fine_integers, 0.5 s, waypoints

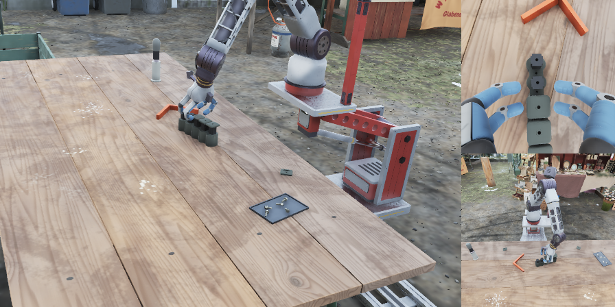R 824 86 842, 2 -40 -92, -96 -25 9, 47, tips 18 -32 131, 18 31 131, -18 32 130, -18 -31 130. Base. Camera 1541 1689 1544, -43 -79 -44, -89 45 7
82425,8602,84240,22370,-16939,3739,4694,1842,-3186,13051,1842,3108,13063,-1842,3170,13019,-1842,-3132,13012,0,0,0

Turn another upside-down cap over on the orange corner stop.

82336,8871,85640,22584,-17200,3885,4679,1842,-3189,13052,1842,3059,13053,-1842,3185,13004,-1842,-3174,12998,0,-17,-1
